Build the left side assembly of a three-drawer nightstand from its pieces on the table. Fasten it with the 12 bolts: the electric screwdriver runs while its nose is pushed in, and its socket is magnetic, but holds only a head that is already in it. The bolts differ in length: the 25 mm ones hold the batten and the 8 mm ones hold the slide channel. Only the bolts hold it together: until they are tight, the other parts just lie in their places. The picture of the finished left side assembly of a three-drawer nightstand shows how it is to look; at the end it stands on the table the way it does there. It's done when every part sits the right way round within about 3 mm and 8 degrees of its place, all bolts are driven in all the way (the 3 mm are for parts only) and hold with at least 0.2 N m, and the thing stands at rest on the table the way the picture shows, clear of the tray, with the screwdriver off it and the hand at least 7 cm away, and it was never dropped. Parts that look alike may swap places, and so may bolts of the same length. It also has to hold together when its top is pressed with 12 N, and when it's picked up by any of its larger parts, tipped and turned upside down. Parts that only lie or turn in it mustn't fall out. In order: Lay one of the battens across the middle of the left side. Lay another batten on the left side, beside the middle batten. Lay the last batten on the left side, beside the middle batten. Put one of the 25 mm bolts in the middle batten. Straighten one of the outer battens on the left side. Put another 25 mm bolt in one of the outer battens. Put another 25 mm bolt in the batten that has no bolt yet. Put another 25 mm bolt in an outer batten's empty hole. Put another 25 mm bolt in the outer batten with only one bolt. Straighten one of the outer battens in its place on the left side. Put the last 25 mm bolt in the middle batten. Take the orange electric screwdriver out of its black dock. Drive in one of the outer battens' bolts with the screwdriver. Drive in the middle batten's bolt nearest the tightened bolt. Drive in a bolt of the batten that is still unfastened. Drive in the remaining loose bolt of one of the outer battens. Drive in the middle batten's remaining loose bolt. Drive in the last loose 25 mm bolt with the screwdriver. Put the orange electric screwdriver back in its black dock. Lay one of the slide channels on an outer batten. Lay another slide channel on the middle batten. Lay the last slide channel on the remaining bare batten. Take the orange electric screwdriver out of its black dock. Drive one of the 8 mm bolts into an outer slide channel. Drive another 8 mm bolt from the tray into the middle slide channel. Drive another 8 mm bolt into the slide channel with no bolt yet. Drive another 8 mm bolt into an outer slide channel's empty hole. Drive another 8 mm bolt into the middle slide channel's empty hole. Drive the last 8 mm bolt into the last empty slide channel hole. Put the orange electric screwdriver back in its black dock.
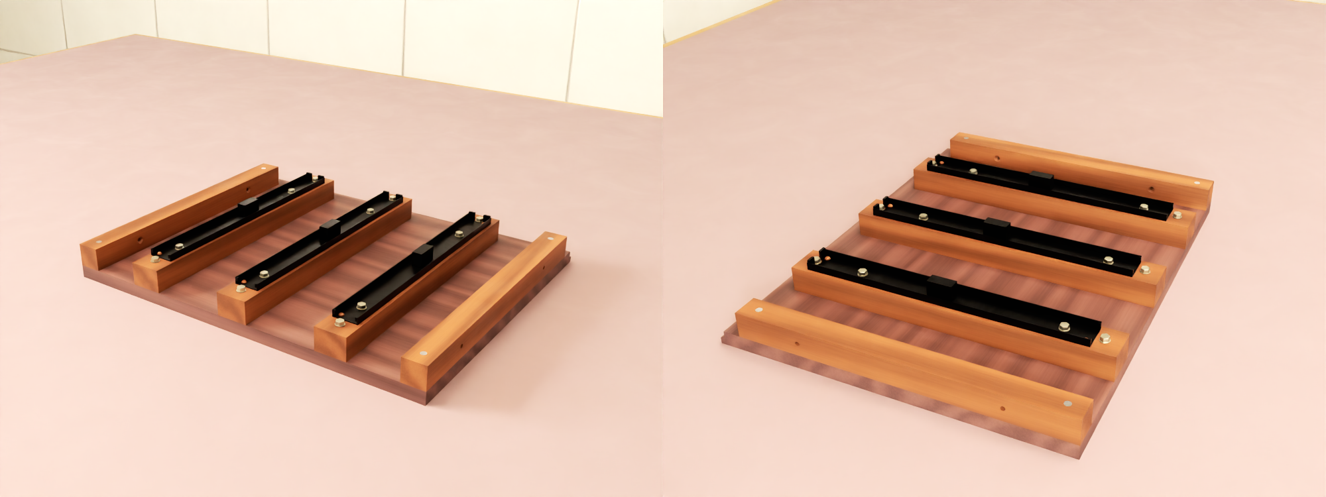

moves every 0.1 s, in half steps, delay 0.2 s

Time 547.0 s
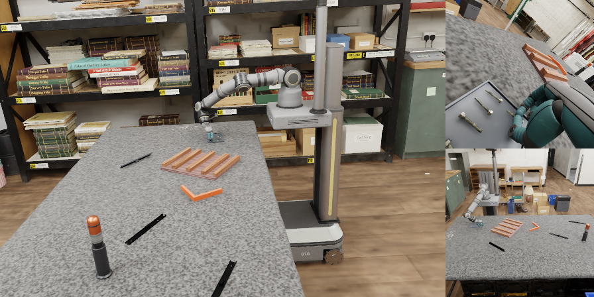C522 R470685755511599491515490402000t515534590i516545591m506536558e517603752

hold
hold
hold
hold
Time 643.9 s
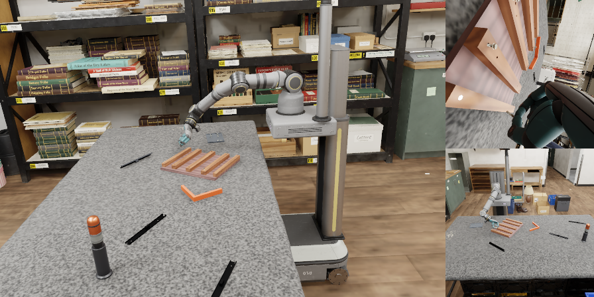C522 R430668699428564474533500406000t515533590i516543591m505537558e512594708

B507557500
R500498502 B507549500
B506540500
B504529499
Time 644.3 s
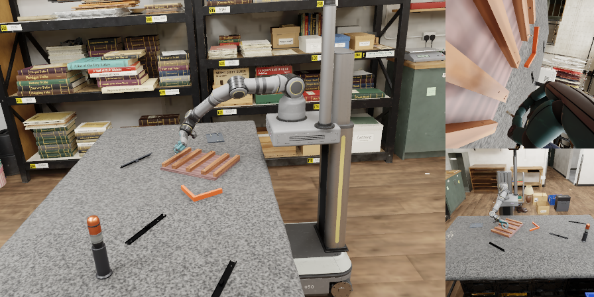C522 R427668674428564475533500406000t515533590i516543591m505537558e509594682

B502517500
hold
hold
hold
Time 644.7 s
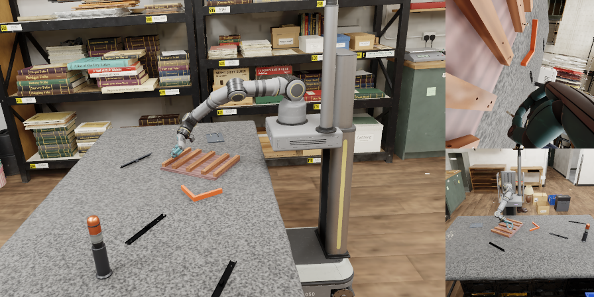C522 R426668664428564475533500406000t515533590i516543591m505537558e507594670

hold
hold
hold
hold
